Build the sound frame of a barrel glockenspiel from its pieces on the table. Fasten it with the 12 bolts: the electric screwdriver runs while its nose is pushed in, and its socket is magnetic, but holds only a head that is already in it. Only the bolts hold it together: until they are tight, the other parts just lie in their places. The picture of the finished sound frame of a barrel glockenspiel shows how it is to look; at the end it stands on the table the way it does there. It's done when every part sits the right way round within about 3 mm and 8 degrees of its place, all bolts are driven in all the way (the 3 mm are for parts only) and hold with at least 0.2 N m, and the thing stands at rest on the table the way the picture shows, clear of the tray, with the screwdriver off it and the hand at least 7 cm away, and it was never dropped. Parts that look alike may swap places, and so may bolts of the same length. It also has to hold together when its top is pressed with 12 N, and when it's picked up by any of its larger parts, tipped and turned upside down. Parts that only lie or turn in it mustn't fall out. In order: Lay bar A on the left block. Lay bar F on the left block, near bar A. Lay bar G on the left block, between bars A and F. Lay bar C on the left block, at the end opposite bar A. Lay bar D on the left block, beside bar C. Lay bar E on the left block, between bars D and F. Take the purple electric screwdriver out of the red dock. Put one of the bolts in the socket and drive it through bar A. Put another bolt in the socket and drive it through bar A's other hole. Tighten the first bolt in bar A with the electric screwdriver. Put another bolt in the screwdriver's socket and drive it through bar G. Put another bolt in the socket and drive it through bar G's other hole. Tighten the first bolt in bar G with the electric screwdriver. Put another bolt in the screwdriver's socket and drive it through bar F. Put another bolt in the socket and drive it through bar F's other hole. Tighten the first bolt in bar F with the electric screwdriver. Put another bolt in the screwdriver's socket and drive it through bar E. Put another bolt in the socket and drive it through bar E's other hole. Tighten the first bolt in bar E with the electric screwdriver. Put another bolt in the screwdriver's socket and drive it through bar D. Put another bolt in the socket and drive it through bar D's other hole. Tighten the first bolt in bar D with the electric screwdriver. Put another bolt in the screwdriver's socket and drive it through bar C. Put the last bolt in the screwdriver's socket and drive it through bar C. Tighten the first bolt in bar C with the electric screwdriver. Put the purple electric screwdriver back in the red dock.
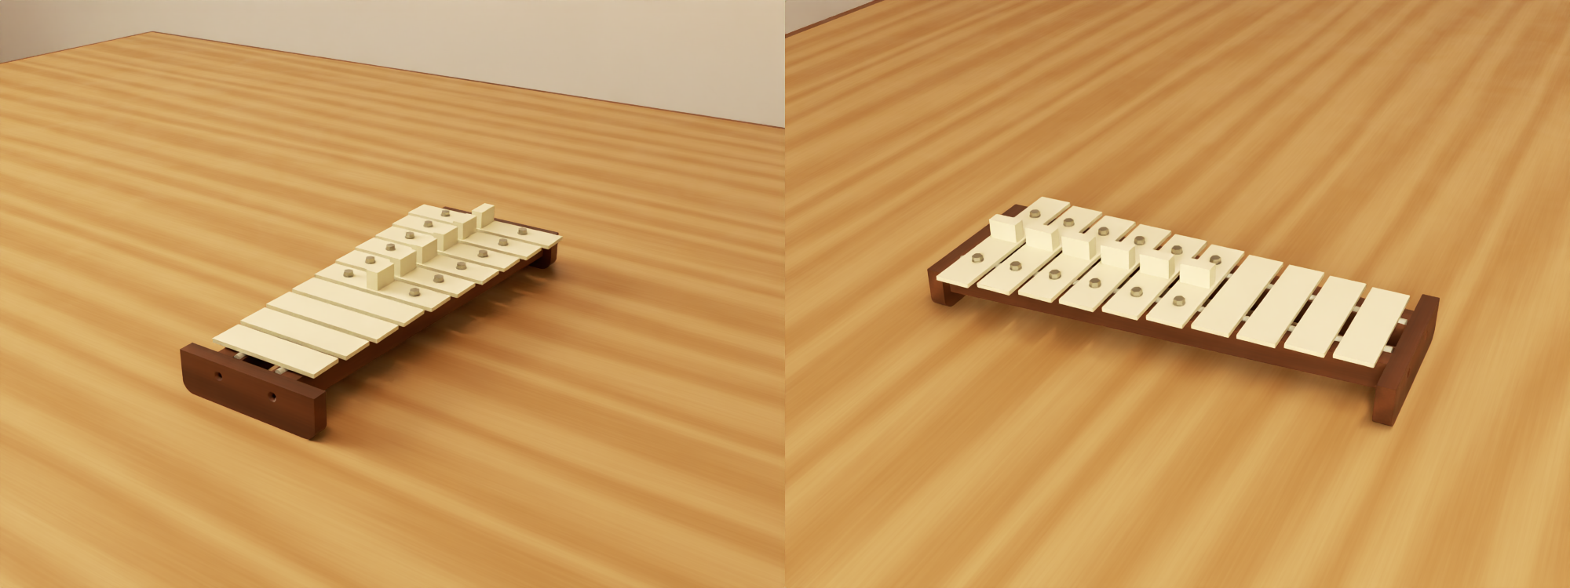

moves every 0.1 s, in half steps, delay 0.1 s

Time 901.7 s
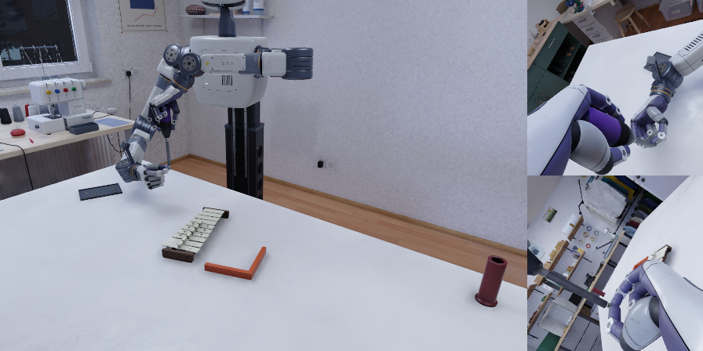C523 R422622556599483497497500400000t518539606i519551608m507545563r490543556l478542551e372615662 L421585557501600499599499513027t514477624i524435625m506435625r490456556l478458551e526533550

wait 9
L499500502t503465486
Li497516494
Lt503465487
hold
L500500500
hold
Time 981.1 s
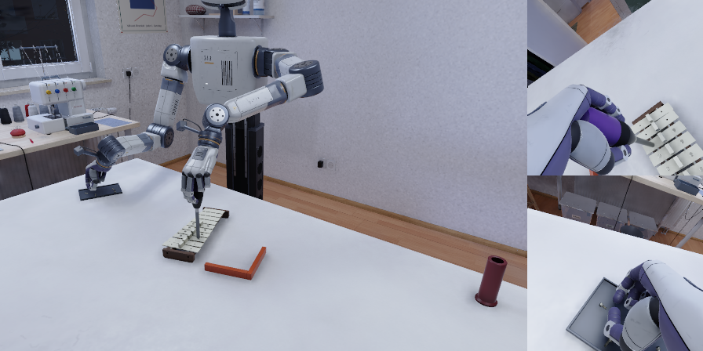C523 R336655584475595482442500581000t517536606i519558608m506544574r490541566l478539560e391619650 L454616491500600501537499593027t516477624i524435625m507435625r490456556l478458551e534545551

R492510492499510502500
R492512494499508502500
R495512498500504500500
R496508498
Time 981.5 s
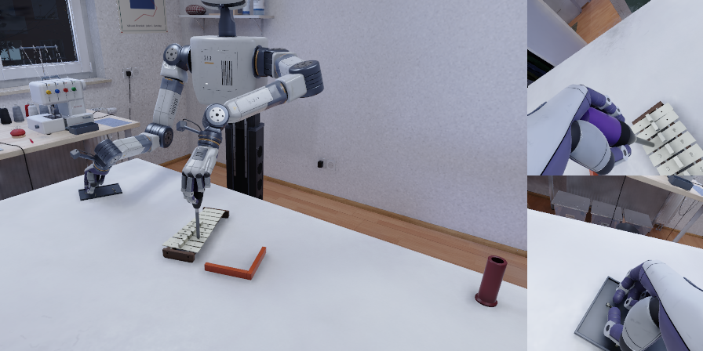C523 R335657583473595483446500584000t517536606i519558608m506544574r490541566l478539560e391618646 L454616491500600501537499593027t516477624i524435625m507435625r490456556l478458551e534545551

R498508499
hold
R499502502
hold
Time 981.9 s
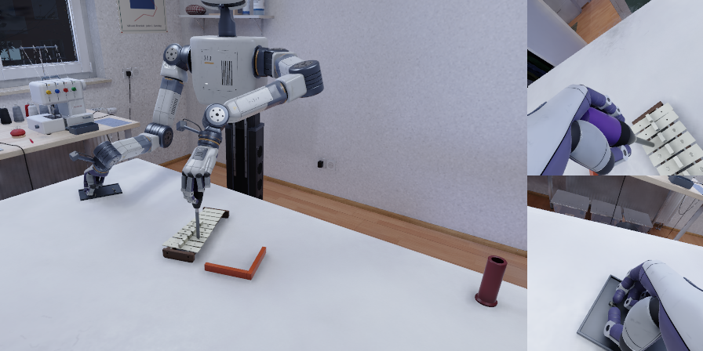C523 R335658583473595483446500584000t517536606i519558608m506544574r490541566l478539560e391618646 L454616491500600501537499593027t516477624i524435625m507435625r490456556l478458551e534545551

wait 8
R500502500
hold
R500504500t500499500
hold
Rt500499501i499501500
Rt500504501i500496501
hold
hold
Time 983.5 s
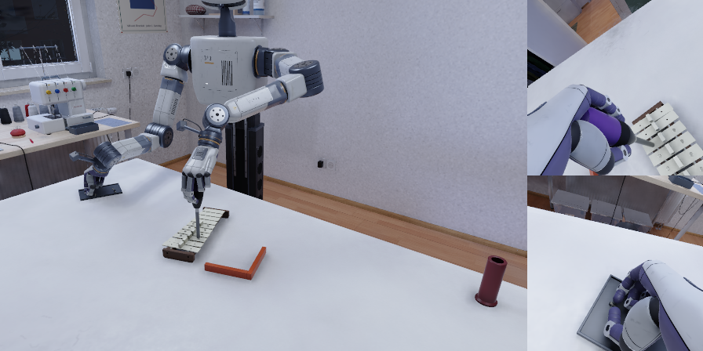C523 R335659583473595483446500584000t517537606i519556608m506544574r490541566l478539560e391618646 L454616491500600501537499593027t516477624i524435625m507435625r490456556l478458551e534545551

Rt500503500i501495500
Rt500503500
Rt500501500i500499500
Rt500501498i500498498m500500499r500500499l501500499
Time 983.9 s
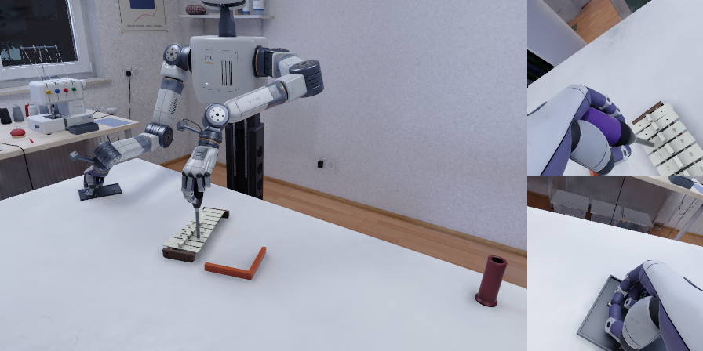C523 R335658583473595483446500584000t518540607i519553609m506544574r490541566l478539560e391618646 L454616491500600501537499593027t516477624i524435625m507435625r490456556l478458551e534545551

Rm500500497r500500497l501500497e549504482
Rt500501499
Rm500500497r500500497 L502496501
R501502503t500501500i500499500m500500497r500501498l500501498
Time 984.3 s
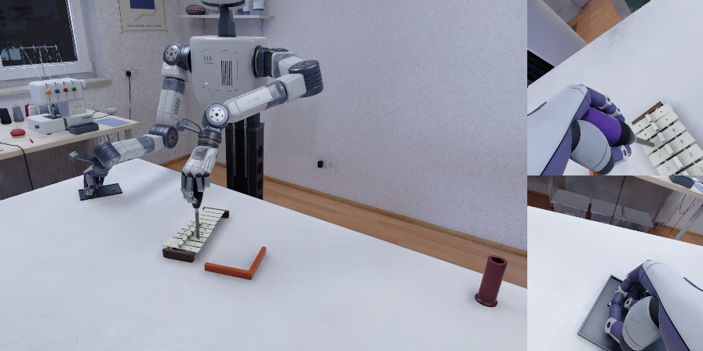C523 R335659582473595483446500584000t518540606i519553607m506544572r490541563l479539557e397619644 L454616491500600501537499593027t516477624i524435625m507435625r490456556l478458551e534545551

R499500502m500500497r500501498
R502498501
R502496501
R500494500t500502499i500498499l500500499 Lt502465487
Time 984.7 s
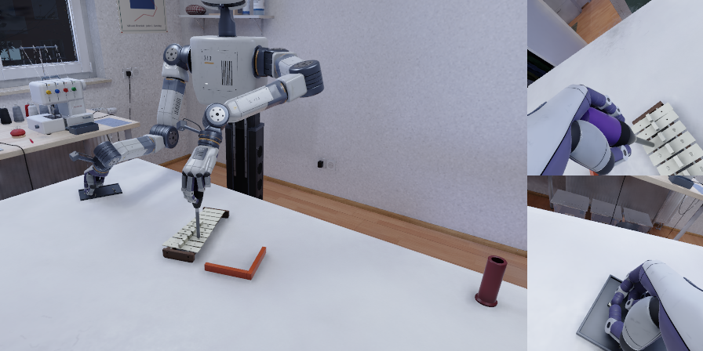C523 R335659583473595483446500584000t518539606i519553608m506544569r490541561l479540556e397619644 L454616491500600501537499593027t516477624i524435625m507435625r490456556l478458551e534545551

R498492499
hold
Lt503465487
hold
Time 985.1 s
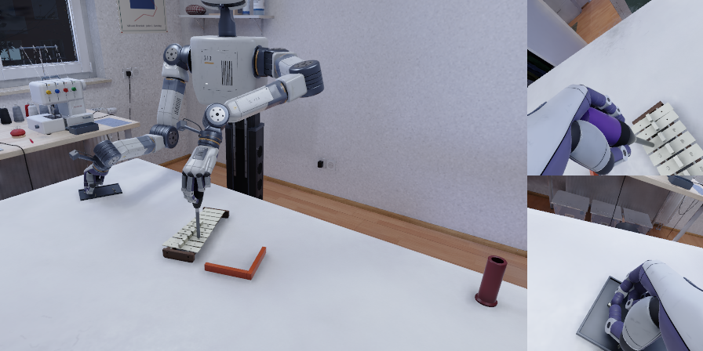C523 R335657583473595483446500584000t517540606i519552608m506544568r490541561l479540555e397618644 L454616491500600501537499593027t515477624i524435625m507435625r490456556l478458551e534545551

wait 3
Rt501504498i501497498m500500499r500500499
Rt501506497i501495497m500500497r500501497l500501498
hold
Rm500500497l500501498
Rm500500497r500501498l500501498
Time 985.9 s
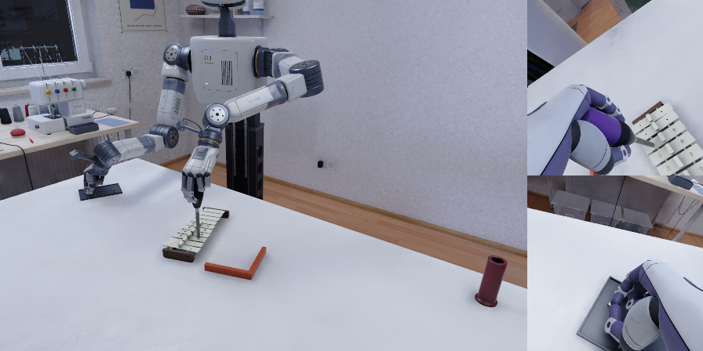C523 R335657583473595483446500584000t518540606i519552608m506544566r490542558l478541553e397618644 L454616491500600501537499593027t515477624i524435625m507435625r490456556l478458551e534545551

Rm500501498r500501498
Rm500501498r500501498
hold
hold
hold
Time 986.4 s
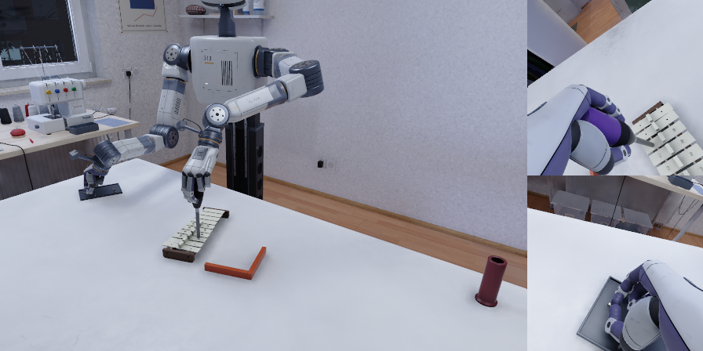C523 R335657583473595483446500584000t518540606i519552608m506545563r490543556l478542551e397618644 L454616491500600501537499593027t515477624i524435625m507435625r490456556l478458551e534545551

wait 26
R502496501t501508495i502492495m500500501
R503486503499496502500t502514491i503487491r500499501 L499492502
R505478504496492505500t503518488i504483487 L498486504500502500500
R506476507494484508500i502483487r499500500 L497480507500506500500
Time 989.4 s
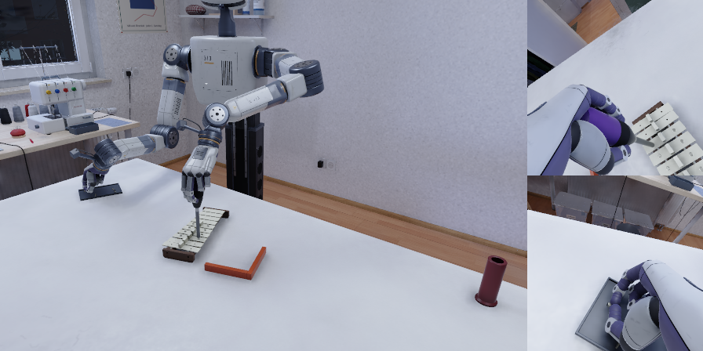C523 R335655583472594481444500583000t517540606i520552608m506545563r490542557l478542551e398619646 L454615491500600501538499593027t515477624i524435625m507435625r490456556l478458551e534544551

R508480508492476509500m500500499r500501499 L497480512500508500500
R510480511488470512500t504518488 L494478515500510500500
R515480511487468514500 L490476518500512500500
R514482513487468514500 L489478521500512500500
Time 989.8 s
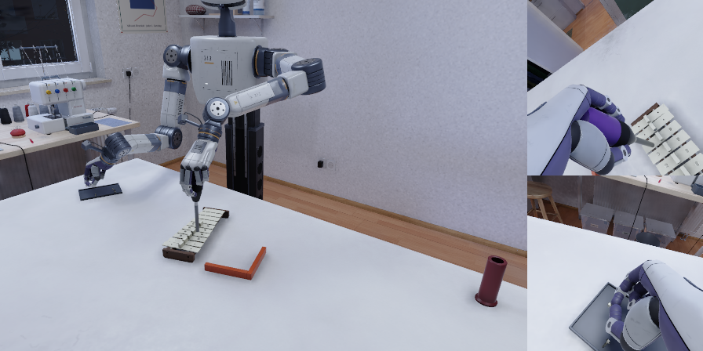C523 R337650584469590468428500570000t517540606i519552608m506545563r490543556l478542551e400623658 L453611494501600501544499590027t515477624i524435625m507435625r490456556l478458551e536542551

R515484511486466511500e494512578 L488480523500512500500e506484501
R515486511484466511500 L486480527500514500500t504465487i497516494
R516486514484468511500 L484476526500512500500
R516486514483468508500 L486476527500512500500
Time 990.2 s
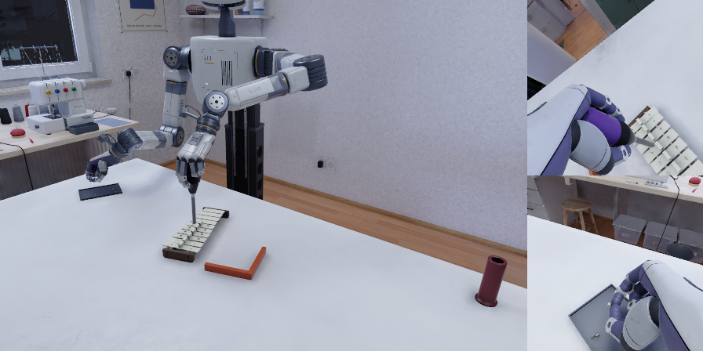C523 R341647586472583452413500550000t517540606i519552608m506545563r490543556l478542551e398625675 L449606499501600501552499585027t516477624i524435625m507435625r490456556l478458551e537540552

R517486512482466507500 L486478527500512500500
R519488512482466507500 L486478527502512501500t503465487
R519488512482468505500 L486478527502512501500
R519488511482468505500 L486478527500512500500
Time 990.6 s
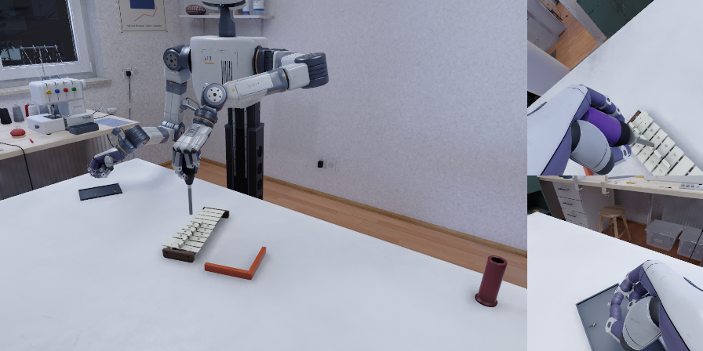C523 R345644588482575436404500527000t517540606i519552608m506545563r490543556l478542551e396623692 L447602504500600501560499580027t516477624i524435625m507435625r490456556l478458551e538538552

R518490510481466505500 L488480527500512500500
R518492510481466503500 L488482527500510500500
R518492510480468500500 L487482529500510500500
R516492509480468500500 L485482530500512500500
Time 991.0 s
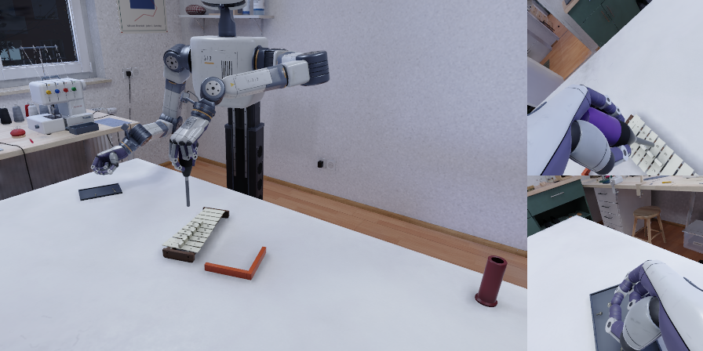C523 R350641589498565424400500503000t517540606i519552608m506545563r490543556l478542551e390617707 L444599511501600501566499575027t516477624i524435625m507435625r490456556l478458551e539536552

R516490507480466500500e443452556 L485482529500512500500e497486501
R519490506481466498500i504484488e424442550 L485482529500510500500
R519494506482468496500e424440539 L485484529500510500500
R517496505483468495500e433444529 L483484528500512500500
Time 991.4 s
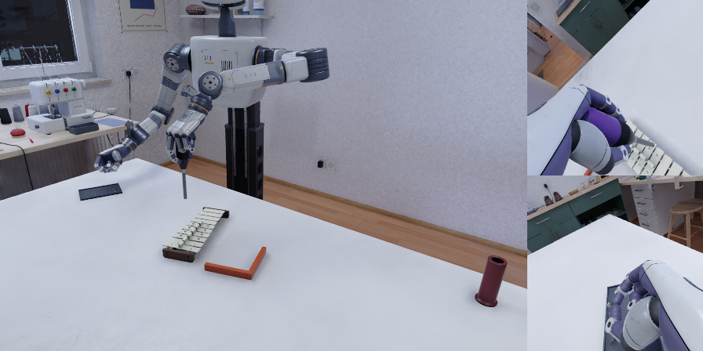C523 R355639590518553417402500478000t517540606i519552608m506545563r490543556l478542551e376606717 L441595517501600500572499569027t516477624i524435625m507435625r490456556l478458551e538534552

R518494504483466495500e444450519 L486482527500512500500
R519492502483466495500e456460511 L485482529501510498500
R519494502484466493500e469472506 L487482529500510500500
R520494500482468490500 L486484531500512500500
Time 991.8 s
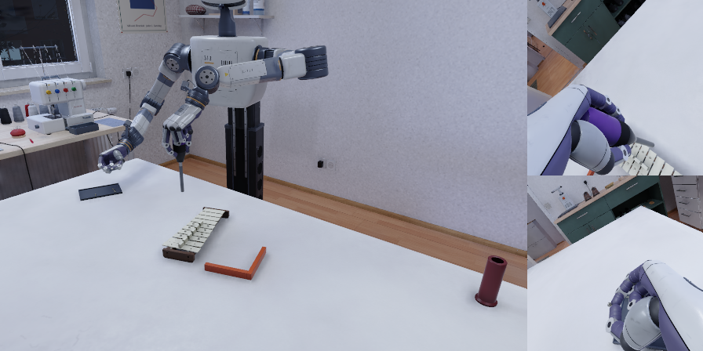C523 R360637591541542419411500455000t517540606i519552608m506545563r490543556l478542551e366598720 L437592523501600500578499563027t516477624i524435625m507435625r490456556l478458551e537532552

R521494498482468490500 L487482529502512501500
R523494497484466491500e503510493 L485482529502510501500
R523494497485466489500 L486482527500510500500
R523494497486466487500t504518487e513524480 L485482529500512500500
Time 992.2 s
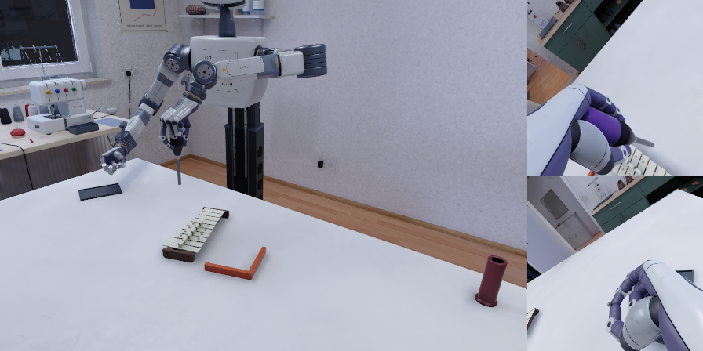C523 R365636590563528428425500434000t517540606i519551607m506545562r490543556l478542551e367600718 L434589529501600501583499556027t516477624i524435625m507435625r490456556l478458551e536531552

R522492494486468487500e512526473 L485482529500512500500
R523494493489468486500 L486484531500510500500
R526496492489466484500t503519487i504484489 L486486531500510500500
R526494490489466484500t502518488 L485484530500512500500
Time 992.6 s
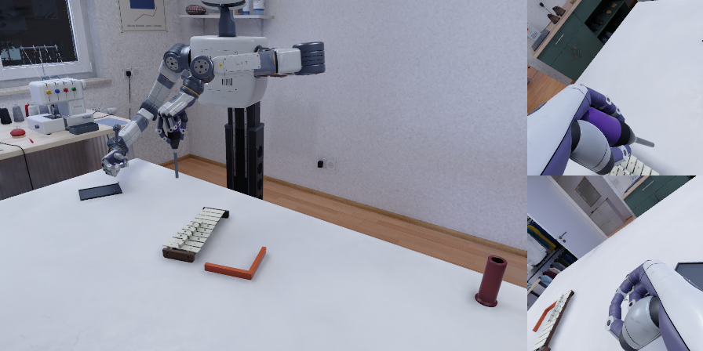C523 R371634590581515443443500418000t518542606i519550607m506545562r490543556l478542551e367604712 L431586535501600500587499549027t516477624i524435625m507435625r490456556l478458551e535530552

R525494487489466484500 L485484529500512500500
R526496485492466483500t502516489i503486490 L486484527500512500500
R529496484494468484500t501513491i502489492m500500501 L487486529500512500500
R530494482494468484500t501513492m500500502r500499501l501500501 L485484530500512500500
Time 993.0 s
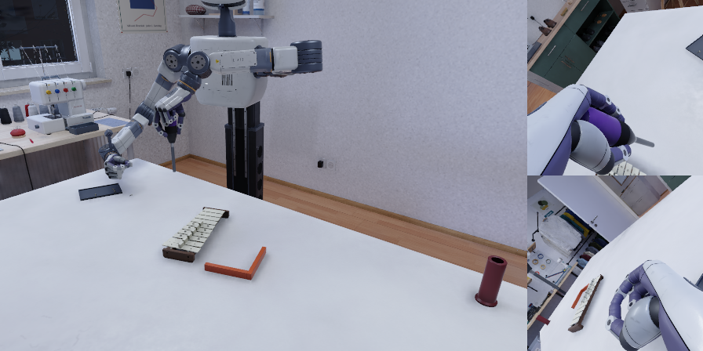C523 R378632587594501465465500406000t518542606i520550607m506545563r490543556l478542551e365608700 L428583541501600500591499541027t516477624i524435625m507435625r490456556l478458551e533529552

R530494481495468482500 L485484529500512500500e489488500
R533494480495466481500l501499501 L485484529500512500500
R539492476496468483500t501512492i502489493m500499501r500500501 L488488527500512500500
R550490465499474488500i502490493m500499501l500499501 L489488526500512500500t502465487
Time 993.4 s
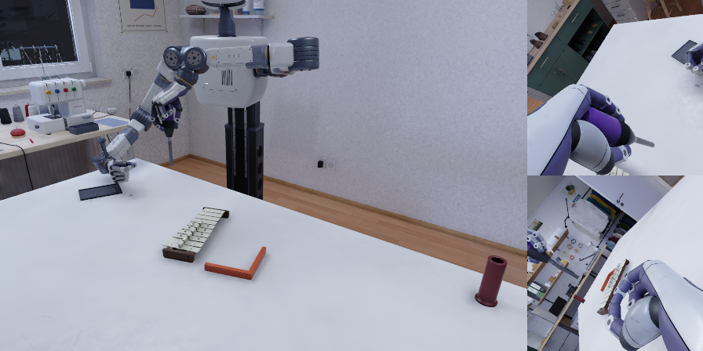C523 R385630584598487488488500401000t518542607i520550608m506545564r490542558l479541552e364611686 L425580547501600500594499533027t516477624i524435625m507435625r490456556l478458551e530527551

R565488456500482491500l500500501 L489486526502514501500
R576486446500490496500t501511493m500500501 L487488525500514500500
R579486439i502490493e523516458 L488490523500512500500t503465487
R581484431r500499501 L489490521500512500500
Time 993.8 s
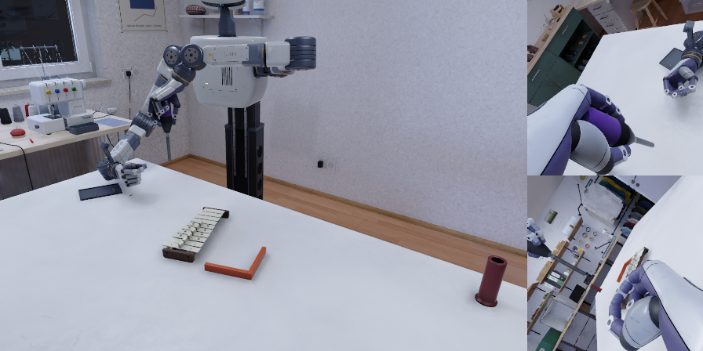C523 R401628573598483498498500400000t518542607i519550608m507544566r490542558l479541553e368614675 L422578552501600500597499523027t515477624i524435625m507435625r490456556l478458551e528526551

R578482432 L490492518500512500500
R570482439 L494494513500510500500
R556484452500502500500e518504464 L498496510502508501500
R546486465 L499498508502506501500
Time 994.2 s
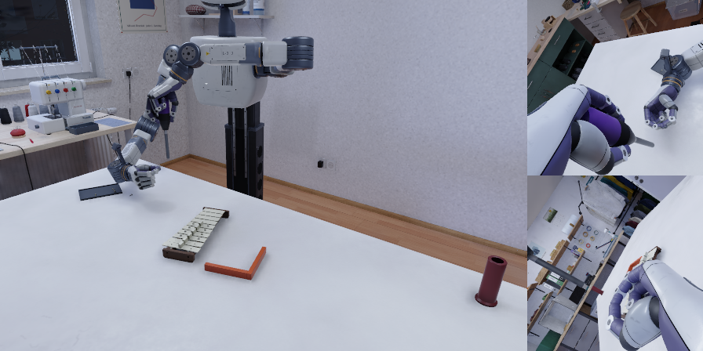C523 R416624560598483498497500400000t518542607i520550608m507544566r490541559l479541553e374617665 L421577555501600500599499516027t515477624i524435625m507435625r490456556l478458551e526527551

R536488479 L498498505500506500500
R527492488 L498498505
R518494493 L498500504
R510496498
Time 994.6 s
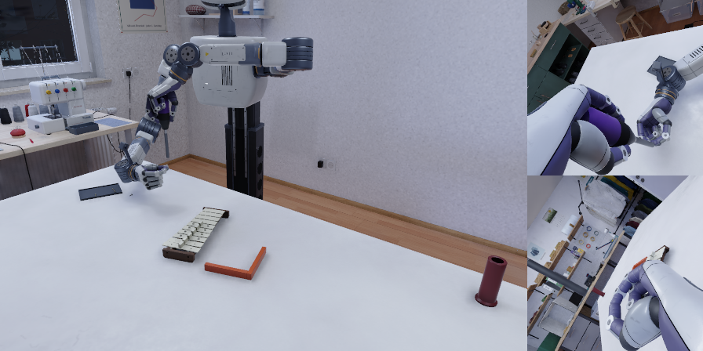C523 R422622557598483497497500400000t518542607i520550608m507544566r490541559l479541553e376617662 L420578556501600500599499513027t515477624i524435625m507435625r490456556l478458551e526527551

R504498500
Li498515495
hold
hold
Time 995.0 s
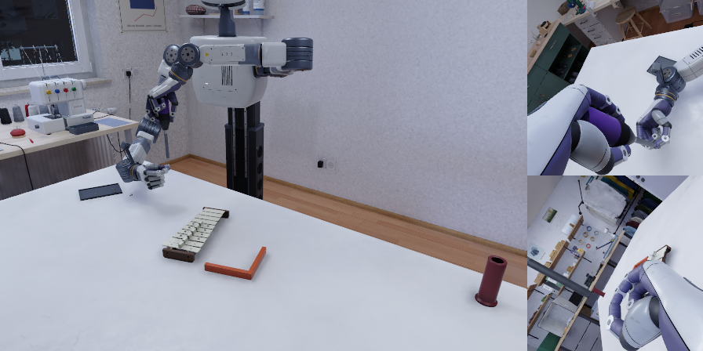C523 R422622556598483497497500400000t518542607i520550608m507544566r490541559l479541553e377617662 L420578556501600500599499513027t515477624i525435625m507435625r490456556l478458551e526527551

Li497515495
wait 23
Lt504465487
hold
hold
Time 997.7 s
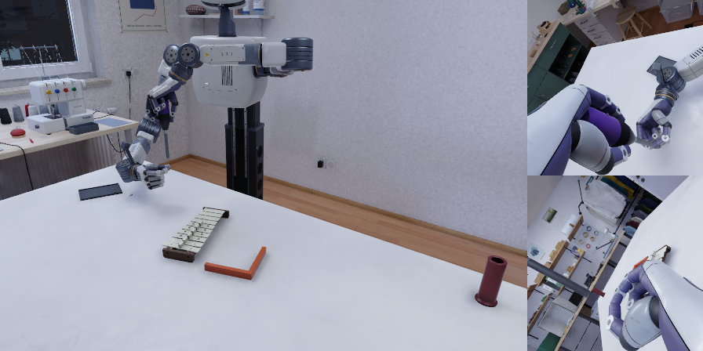C523 R422622556598483497497500400000t518542607i520550608m507544566r490541559l479541553e377617662 L420578556501600500599499513027t515477624i525435625m507435625r490456556l478458551e526527551

hold
Lt503465487
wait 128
R490500502
R475502502
R458500506501500503500
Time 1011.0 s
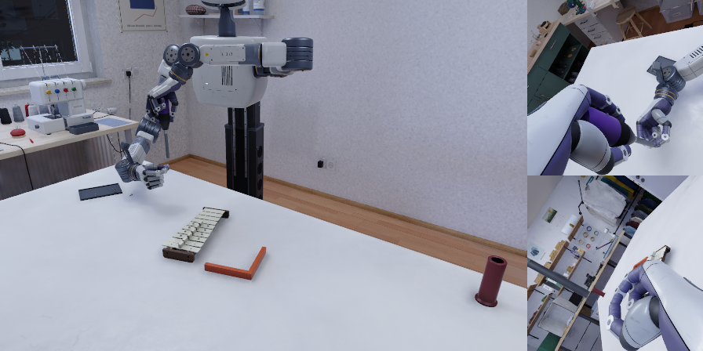C523 R420622557598483497497500400000t518542607i520550608m507544566r490541559l479541553e376617663 L420578556501600500599499513027t516477624i525435625m507435625r490456556l478458551e526527551

R447492507500500509500
R441484511501500518500
R443474514501500529500
R447470516501500533500e427454522 Li497516495
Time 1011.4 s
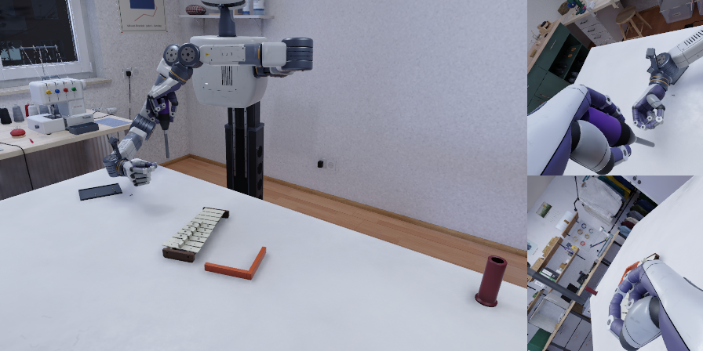C523 R408620559600496497497501400000t518542607i520550608m507544566r490541559l479541553e366612665 L420578556501600500599499513027t516477624i525435625m507435625r490456556l478458551e526527551

R449466517500500535500
R448464519502500536500
R449462517502500536500 Li497516494
R449458517502498536500
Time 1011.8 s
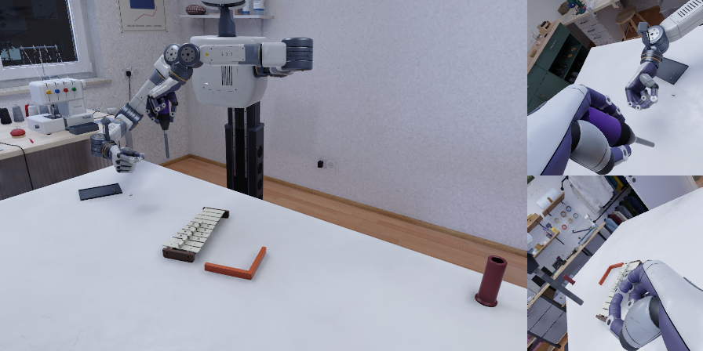C523 R397613562597522496496500400000t518542607i520550608m507544566r490541559l479541553e351600670 L420578556501600500599499513027t516477624i524435625m507435625r490456556l478458551e526527551

R450458520501498533500
R450456520501500533500
R453456519502500536500
R454458519502500536500
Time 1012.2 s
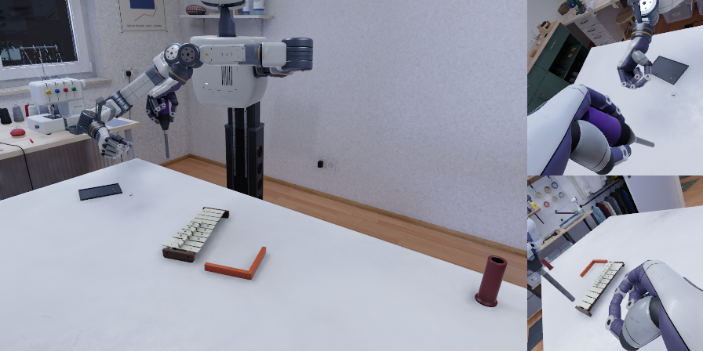C523 R386605566588547497497500400000t518542607i520550608m507544566r490541559l479541553e340587674 L420578556501600500599499513027t516477624i524435625m507435625r490456556l478458551e526527551

R453458519502500536500
R454460519502500536500
R456460520500500535500
R461460520500498535500
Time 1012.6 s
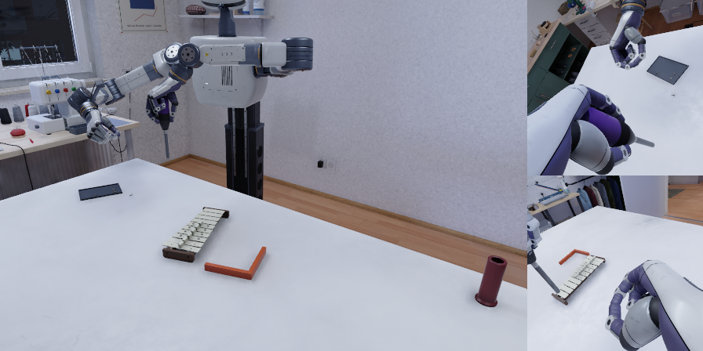C523 R375597570573568497496500400000t518542607i520550608m507544566r490541559l479541553e334575677 L420578556501600500599499513027t516477624i524435625m507435625r490456556l478458551e526527551

R460460517502500536500
R460462515502500536500
R465466515502500536500
R473472512502500531500
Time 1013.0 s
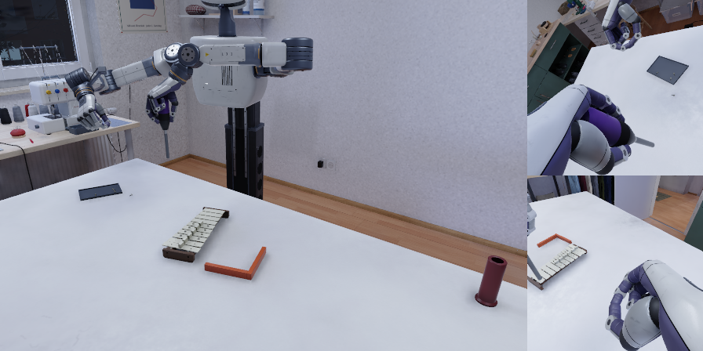C523 R366590574553585498496500400000t518542607i520550608m507544566r490541559l479541553e331566679 L420578556501600500599499513027t516477624i524435625m507435625r490456556l478458551e526527551

R482476507502500529500
R489482506502498525500
R492488503500498520500 L500498500
R495492502501500513500 Lt502465487
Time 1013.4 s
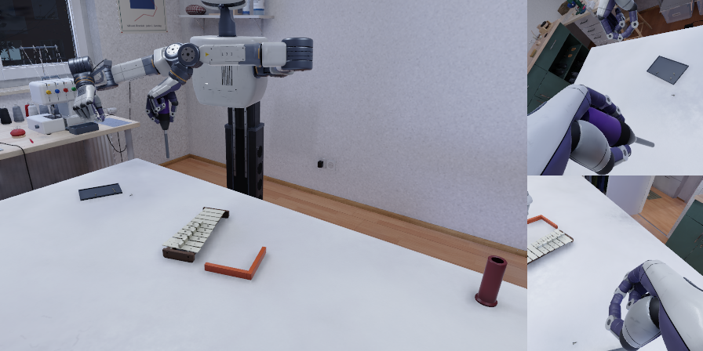C523 R362586575536593499497500400000t518542607i520550608m507544566r490541559l479541553e330563678 L420578556501600500599499513027t516477624i524435625m507435625r490456556l478458551e526527551

R497496503500500509500
R499498502500500504500
Lt503465487
R500498500499500502500
